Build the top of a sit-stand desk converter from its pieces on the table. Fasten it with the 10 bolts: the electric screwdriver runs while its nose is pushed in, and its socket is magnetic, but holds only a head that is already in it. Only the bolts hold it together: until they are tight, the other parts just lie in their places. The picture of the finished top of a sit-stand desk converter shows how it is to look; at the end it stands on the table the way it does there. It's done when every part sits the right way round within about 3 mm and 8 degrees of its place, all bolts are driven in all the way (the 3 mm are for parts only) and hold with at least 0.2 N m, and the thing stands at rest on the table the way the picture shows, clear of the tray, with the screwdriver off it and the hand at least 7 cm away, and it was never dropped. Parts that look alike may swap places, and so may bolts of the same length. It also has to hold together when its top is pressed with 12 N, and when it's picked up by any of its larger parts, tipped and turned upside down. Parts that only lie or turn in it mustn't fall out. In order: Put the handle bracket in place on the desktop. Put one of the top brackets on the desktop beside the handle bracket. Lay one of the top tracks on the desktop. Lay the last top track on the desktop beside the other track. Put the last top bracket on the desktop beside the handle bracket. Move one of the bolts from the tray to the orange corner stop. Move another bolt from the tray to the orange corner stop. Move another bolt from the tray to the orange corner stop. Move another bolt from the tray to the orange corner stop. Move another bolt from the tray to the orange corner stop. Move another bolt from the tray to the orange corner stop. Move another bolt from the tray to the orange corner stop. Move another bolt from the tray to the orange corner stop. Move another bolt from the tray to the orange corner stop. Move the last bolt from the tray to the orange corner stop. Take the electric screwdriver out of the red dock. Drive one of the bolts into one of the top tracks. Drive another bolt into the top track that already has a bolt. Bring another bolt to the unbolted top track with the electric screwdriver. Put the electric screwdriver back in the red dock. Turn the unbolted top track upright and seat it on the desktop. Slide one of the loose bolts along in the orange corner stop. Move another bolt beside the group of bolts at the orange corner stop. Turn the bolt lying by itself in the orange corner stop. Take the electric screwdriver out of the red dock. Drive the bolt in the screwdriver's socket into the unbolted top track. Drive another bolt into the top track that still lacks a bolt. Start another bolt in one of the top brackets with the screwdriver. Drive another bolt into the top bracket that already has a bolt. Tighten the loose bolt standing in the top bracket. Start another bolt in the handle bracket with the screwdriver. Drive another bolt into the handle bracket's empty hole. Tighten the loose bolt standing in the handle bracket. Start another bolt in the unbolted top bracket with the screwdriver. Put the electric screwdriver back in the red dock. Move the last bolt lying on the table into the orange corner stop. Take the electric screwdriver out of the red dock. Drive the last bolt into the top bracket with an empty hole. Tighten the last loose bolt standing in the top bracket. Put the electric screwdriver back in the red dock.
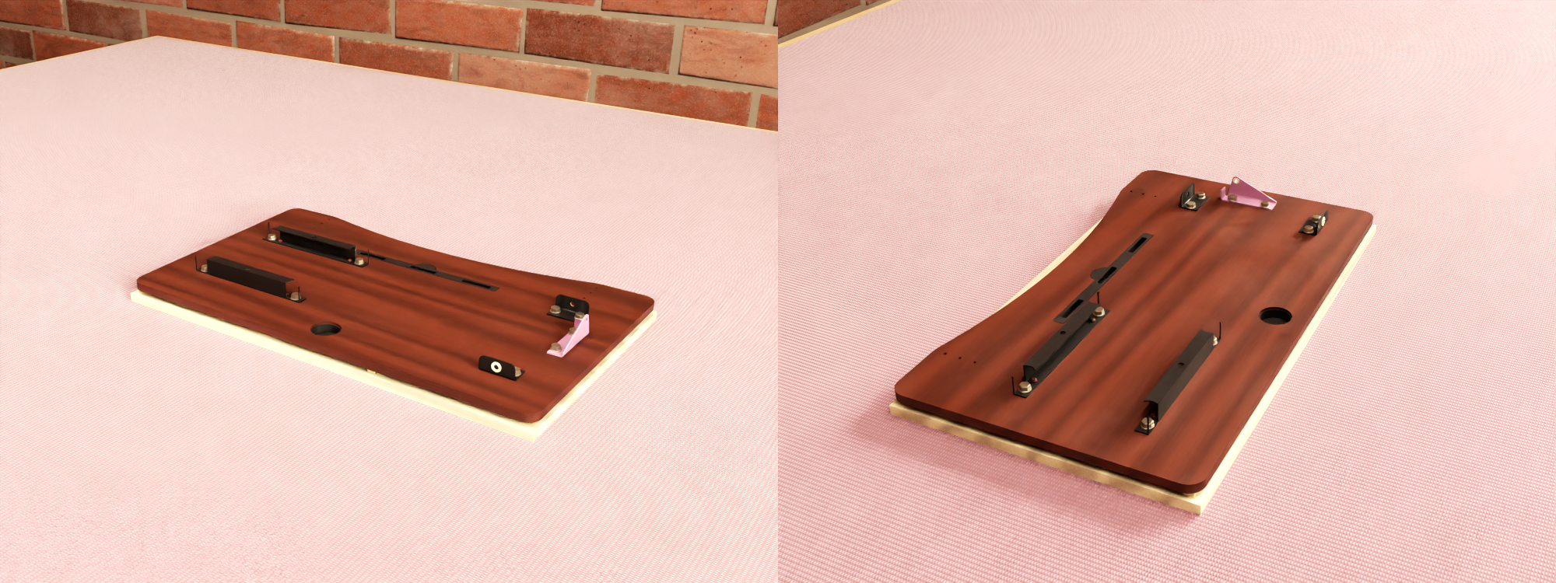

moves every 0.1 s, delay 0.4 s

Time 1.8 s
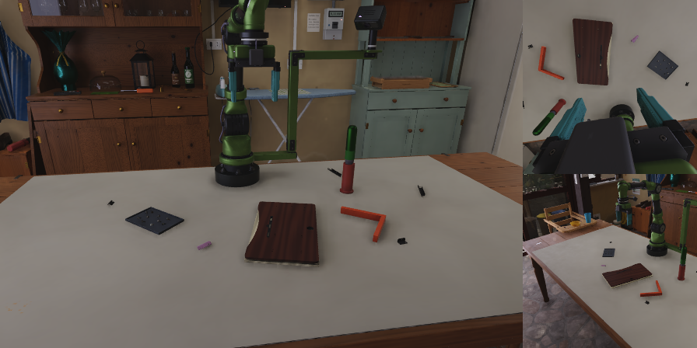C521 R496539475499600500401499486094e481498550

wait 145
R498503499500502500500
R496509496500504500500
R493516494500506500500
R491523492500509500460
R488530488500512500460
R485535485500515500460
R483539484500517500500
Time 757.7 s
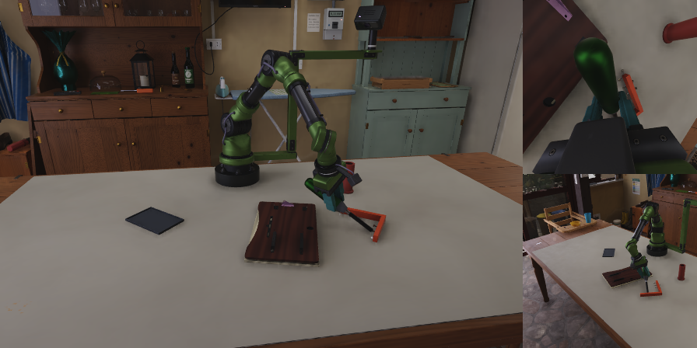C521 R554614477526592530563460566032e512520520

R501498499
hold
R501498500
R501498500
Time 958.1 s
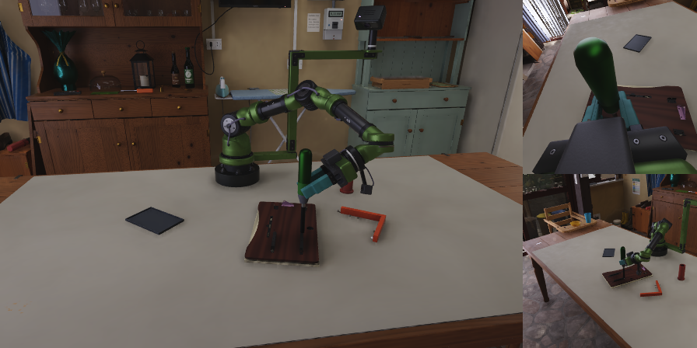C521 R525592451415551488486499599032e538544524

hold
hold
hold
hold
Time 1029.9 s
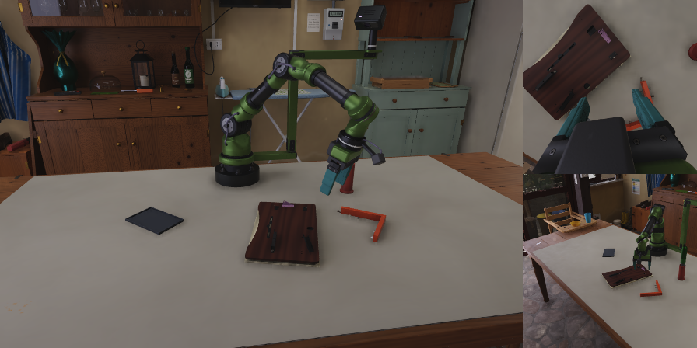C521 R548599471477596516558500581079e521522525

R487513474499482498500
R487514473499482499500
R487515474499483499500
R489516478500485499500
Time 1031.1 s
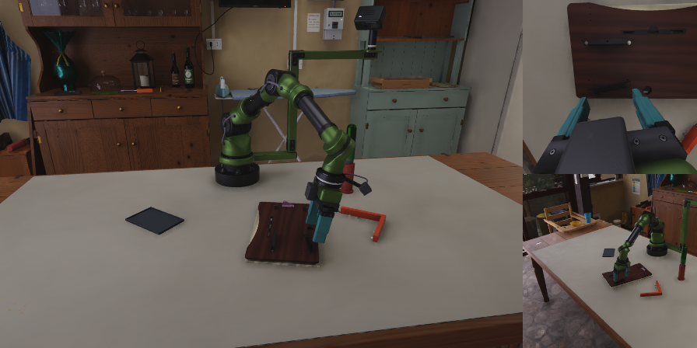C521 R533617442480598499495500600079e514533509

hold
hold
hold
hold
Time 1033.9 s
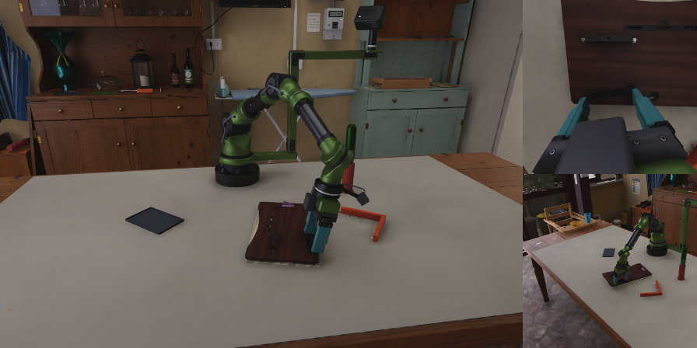C521 R532623442480598498493500600079e515535507

hold
hold
hold
hold
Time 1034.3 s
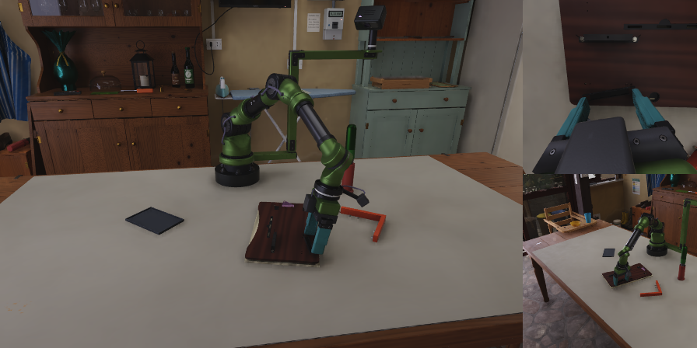C521 R532624442480598498493500600077e515535507

hold
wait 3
Re507501504
hold
hold
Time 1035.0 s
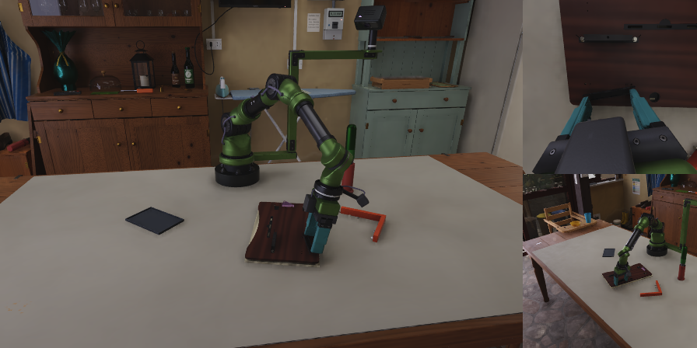C521 R532624442480598498493500600071e515535507

hold
hold
hold
hold
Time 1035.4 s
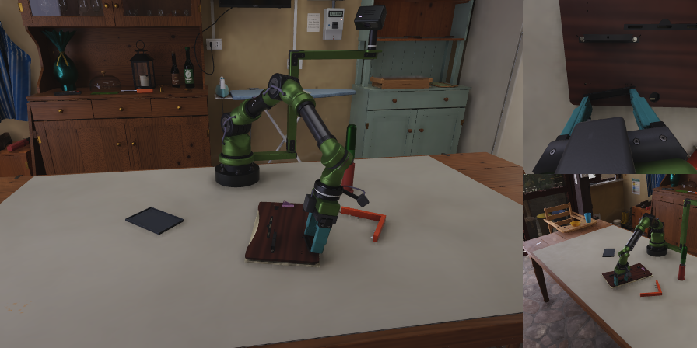C521 R532624442480598498493500600071e517536508

hold
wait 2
R500498500
R500494500
R498491500500500499500
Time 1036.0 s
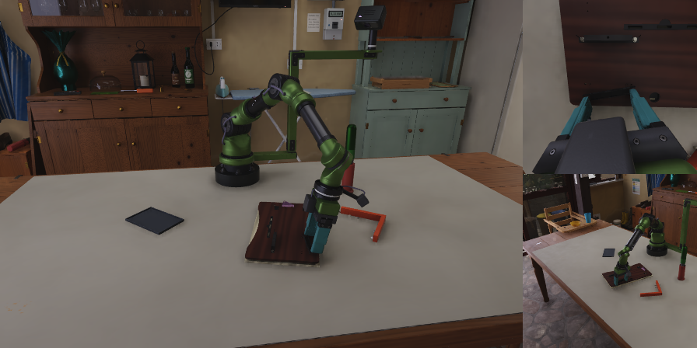C521 R532624442480598498493500600071e517536508

R494490501500500496500
R488490501501500492500
R480490501501500489500
R474491501501500486500
R470492501501500483500
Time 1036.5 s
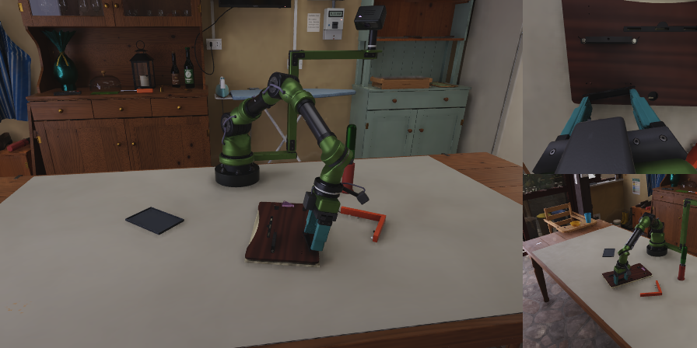C521 R532622442481598498493501600071e516534509

R469493501502500482500
R468493503502500482500
R468494504502500482500
R468496503501500482500
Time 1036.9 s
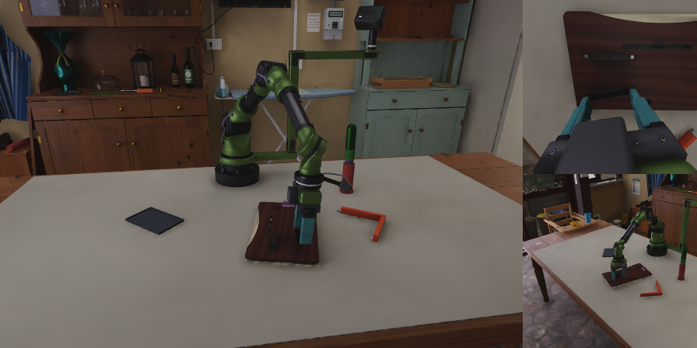C521 R524617442497600499493501600071e506526510

R468497503501500482500
R468497503502500481500
R467498503502499481500
R466499503502499482500
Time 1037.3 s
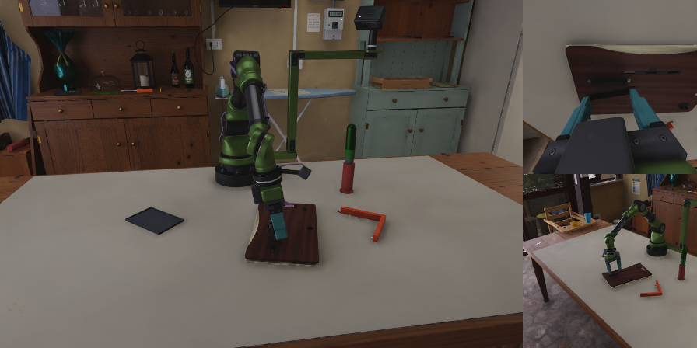C521 R510615444524597501494501600071e488519510

R466500503502500482500
R466501503501500482500
R466503503501500482500
R466504503502500481500
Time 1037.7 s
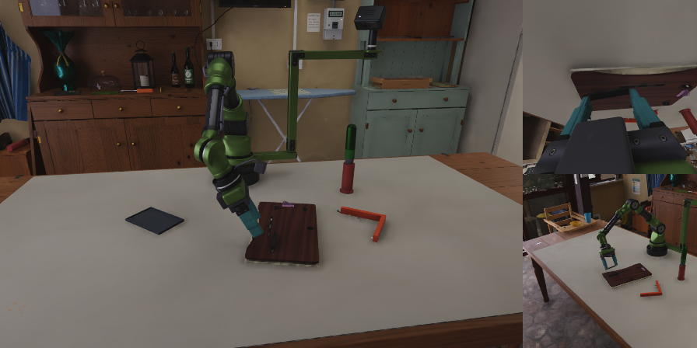C521 R495613445550586503494501600071e470520508

R466505502502500482500
R466507501501500482500
R467509501501500483500
R472510502501500486500
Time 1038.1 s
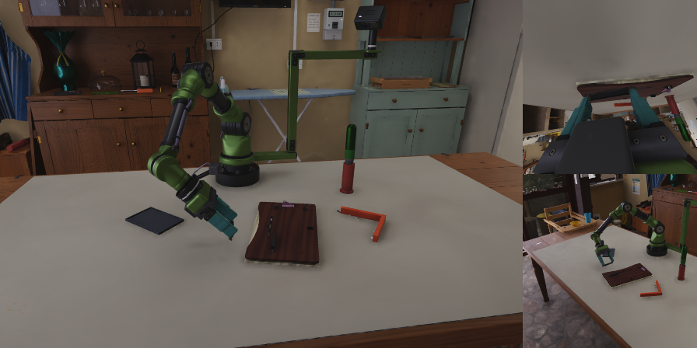C521 R480614447572569504494501600071e453528506

R478510502501500489500
R486510501501500493500
R493509500501500496500
R497505499
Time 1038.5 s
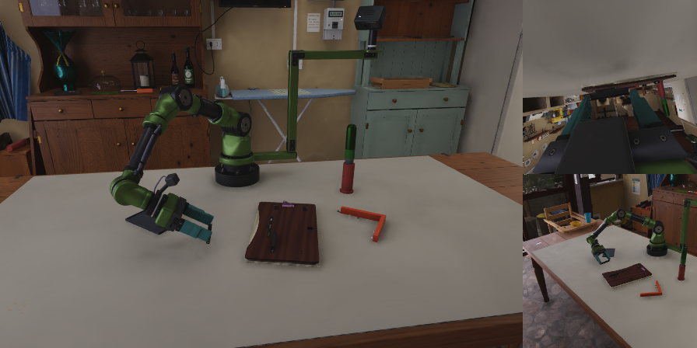C521 R465617448588547505494501600071e438545504

hold
hold
hold
hold
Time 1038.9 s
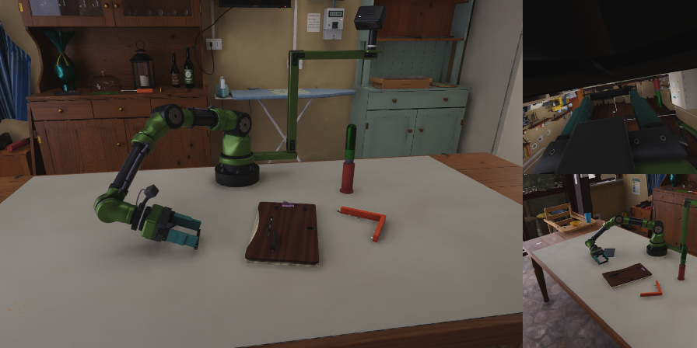C521 R459621449593536506493500600071e432557504

hold
hold
hold
R500503500
R500507500
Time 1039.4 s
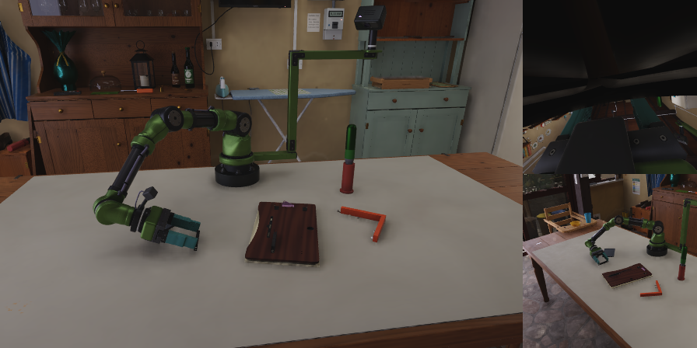C521 R458622449593536506494500600071e432558504

R500508500
R500507500
hold
hold
hold
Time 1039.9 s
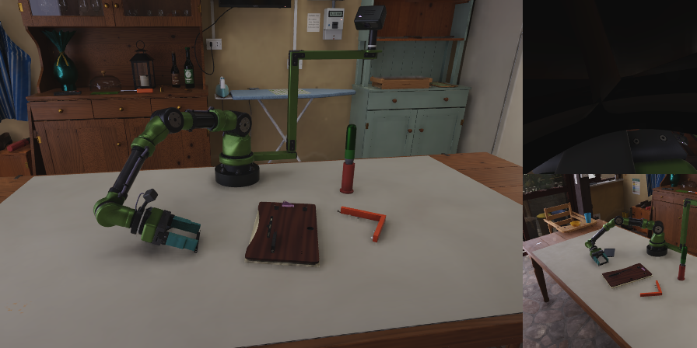C521 R458623449593536506493500600071e432559503

hold
hold
hold
hold
hold
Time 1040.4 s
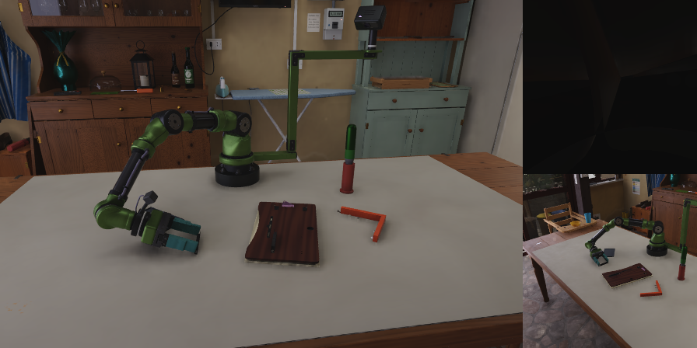C521 R458624449593535506493500600071e431560503

hold
R500501500499500501514
R500500500499500501510
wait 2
R500500500
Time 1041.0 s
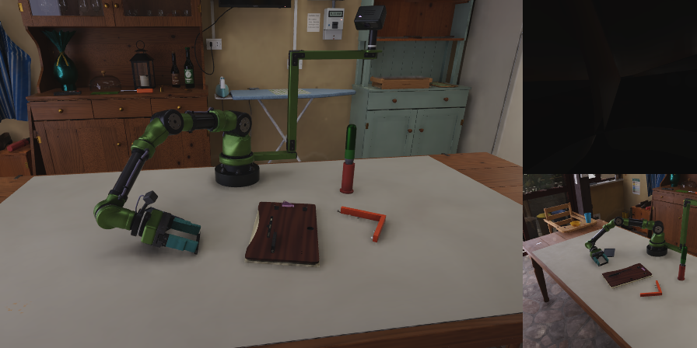C521 R458624449593535506493500600071e431560503

hold
hold
hold
hold
